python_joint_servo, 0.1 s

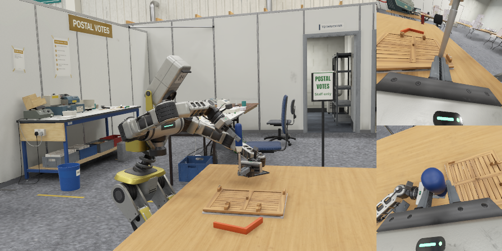R joints 110 16 -92 106 -116 78 -99, 488 42 248, 69 19 -70, 26 -97 0, 33. L joints 55 41 -72 76 -23 56 -100, 489 53 79, -1 -100 -10, -100 1 0, 3. Torso joints 306. Base. Camera 1326 -1593 529, -56 82 -12, 83 56 -4
right.servo_j([1.912, 0.276, -1.601, 1.858, -2.028, 1.360, -1.726])
right.gripper.move(0.033)
left.servo_j([0.953, 0.708, -1.250, 1.329, -0.403, 0.975, -1.752])
left.gripper.move(0.003)
torso.move(0.306)
base.move(0.000, 0.000, 0.000)

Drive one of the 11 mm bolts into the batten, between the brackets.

right.servo_j([1.908, 0.276, -1.606, 1.864, -2.032, 1.359, -1.719])
right.gripper.move(0.024)
left.servo_j([0.951, 0.708, -1.245, 1.331, -0.396, 0.977, -1.755])
left.gripper.move(0.005)
